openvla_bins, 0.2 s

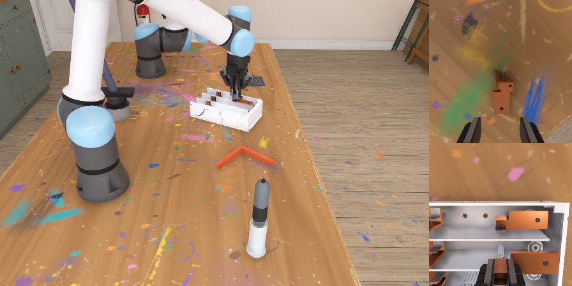R 80 -193 1283, -1 83 56, 88 27 -38, 12. L -208 -635 1946, -1 82 57, -72 -40 57, 42. Camera 1437, 0 -83 -56

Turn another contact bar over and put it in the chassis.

128 136 133 129 129 126 0 128 128 128 128 128 128 125
